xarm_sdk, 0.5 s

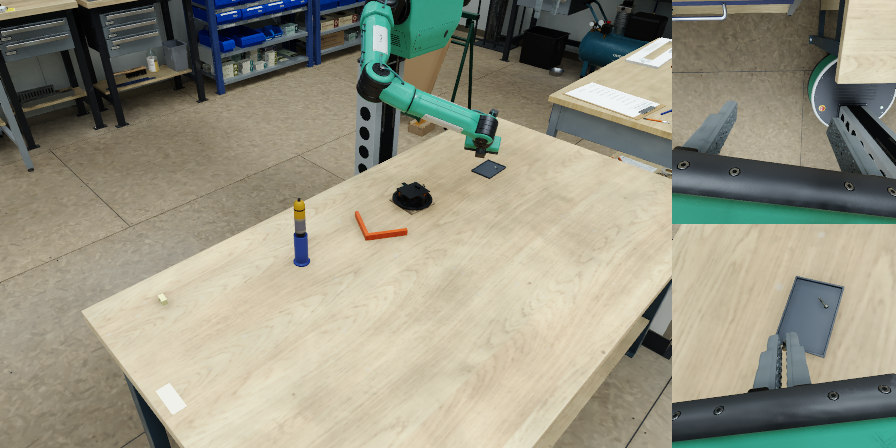R 546 -204 89, -31 58 -75, 88 47 0, 6. L 337 475 407, 0 0 -100, -19 -98 0, 92. Base. Camera 1376 -1687 960, -59 56 -59, 69 73 0
right.set_servo_cartesian([546.0, -204.4, 89.3, -179.6, -41.1, 117.7])
right.set_gripper_position(47)
left.set_servo_cartesian([336.6, 474.9, 406.7, 179.7, -0.1, -11.0])
left.set_gripper_position(714)
base.move(0.0, 0.0, 0.0)

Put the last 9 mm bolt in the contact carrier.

right.set_servo_cartesian([538.3, -255.6, 122.6, -180.0, -31.3, 86.9])
right.set_gripper_position(3)
left.set_servo_cartesian([336.5, 474.6, 406.8, 179.8, 0.0, -11.0])
